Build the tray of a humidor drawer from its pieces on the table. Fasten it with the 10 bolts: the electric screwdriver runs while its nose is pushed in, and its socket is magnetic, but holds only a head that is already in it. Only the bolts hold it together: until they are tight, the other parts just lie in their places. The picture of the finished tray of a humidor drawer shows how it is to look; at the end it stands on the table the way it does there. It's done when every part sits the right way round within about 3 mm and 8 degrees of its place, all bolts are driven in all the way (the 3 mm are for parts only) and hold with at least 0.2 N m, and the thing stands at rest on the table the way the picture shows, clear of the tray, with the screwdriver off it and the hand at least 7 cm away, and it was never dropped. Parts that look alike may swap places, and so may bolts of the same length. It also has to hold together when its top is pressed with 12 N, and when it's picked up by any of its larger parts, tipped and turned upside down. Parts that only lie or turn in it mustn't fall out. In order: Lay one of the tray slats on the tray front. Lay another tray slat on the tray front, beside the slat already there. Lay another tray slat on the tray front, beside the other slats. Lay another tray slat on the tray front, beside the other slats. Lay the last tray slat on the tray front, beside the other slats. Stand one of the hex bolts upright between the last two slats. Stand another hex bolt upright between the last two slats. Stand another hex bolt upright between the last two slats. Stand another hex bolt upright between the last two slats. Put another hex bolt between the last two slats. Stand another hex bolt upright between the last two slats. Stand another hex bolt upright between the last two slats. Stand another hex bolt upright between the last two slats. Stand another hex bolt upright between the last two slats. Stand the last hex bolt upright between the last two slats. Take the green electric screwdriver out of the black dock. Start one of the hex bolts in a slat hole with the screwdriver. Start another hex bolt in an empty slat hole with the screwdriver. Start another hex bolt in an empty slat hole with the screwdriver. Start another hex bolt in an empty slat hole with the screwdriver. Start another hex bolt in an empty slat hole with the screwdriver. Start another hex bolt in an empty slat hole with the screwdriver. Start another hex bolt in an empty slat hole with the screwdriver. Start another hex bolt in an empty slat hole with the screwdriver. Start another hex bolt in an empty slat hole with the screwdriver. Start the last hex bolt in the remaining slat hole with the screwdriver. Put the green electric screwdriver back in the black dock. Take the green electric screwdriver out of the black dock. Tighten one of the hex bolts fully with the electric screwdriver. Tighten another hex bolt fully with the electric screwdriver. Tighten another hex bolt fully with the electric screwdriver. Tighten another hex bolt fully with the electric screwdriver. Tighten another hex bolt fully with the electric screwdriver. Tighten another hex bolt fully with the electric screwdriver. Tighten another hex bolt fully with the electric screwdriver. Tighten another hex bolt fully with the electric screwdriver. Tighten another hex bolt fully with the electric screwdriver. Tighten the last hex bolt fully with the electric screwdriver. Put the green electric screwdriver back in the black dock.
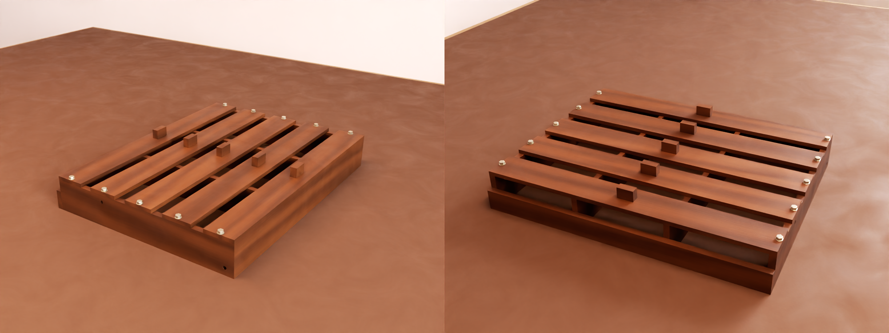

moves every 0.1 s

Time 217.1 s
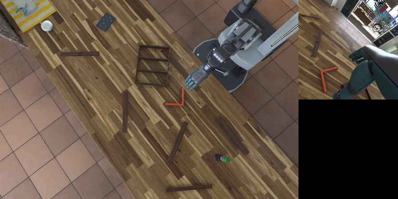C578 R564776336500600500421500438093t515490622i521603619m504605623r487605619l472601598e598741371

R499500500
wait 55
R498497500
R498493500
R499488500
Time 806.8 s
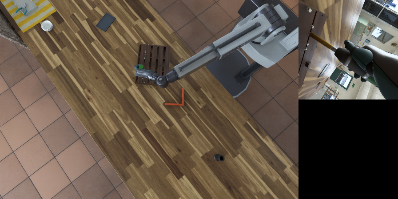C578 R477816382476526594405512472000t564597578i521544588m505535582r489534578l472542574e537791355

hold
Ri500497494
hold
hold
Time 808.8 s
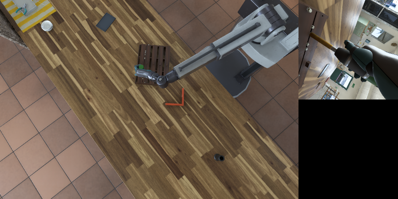C578 R477816382476526594405512472000t564597578i521544588m505535582r489534577l472542574e537791355

hold
hold
hold
hold
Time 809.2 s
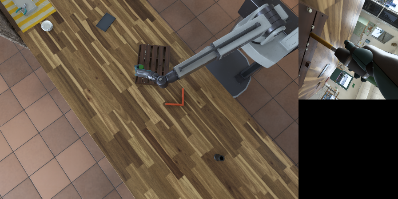C578 R477816382476526594405512472000t564597578i521544588m505535582r489534577l472542574e537791355

R499498500
R499497500
R501498500
hold
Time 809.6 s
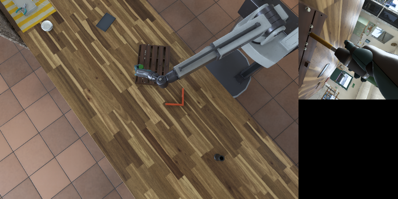C578 R477816382476526594405512472000t564597578i521544588m505535582r489534577l472542574e537790355

hold
R500500500
hold
R500501500
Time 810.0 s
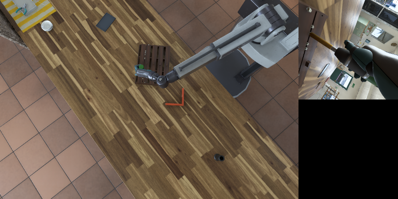C578 R478816382476526594405512472000t564597578i521544588m505535582r489534577l472542574e537790355

R500502500
hold
hold
hold
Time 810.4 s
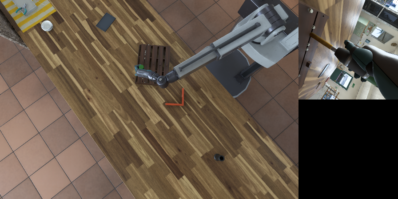C578 R478817382476526594405512472000t564597578i521544588m505535582r489534577l472542574e537791355

hold
hold
hold
hold
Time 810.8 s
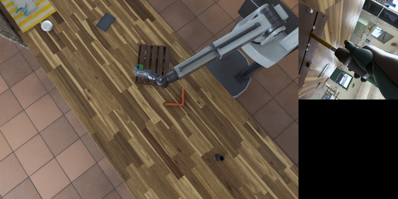C578 R478817382476526594405512472000t564597578i521544588m505535582r489534577l472542574e537791355

hold
hold
hold
hold
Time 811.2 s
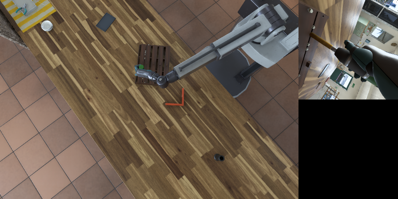C578 R478817382476526594405512472000t564597578i521544588m505535582r489534577l472542574e537791355

hold
hold
hold
hold
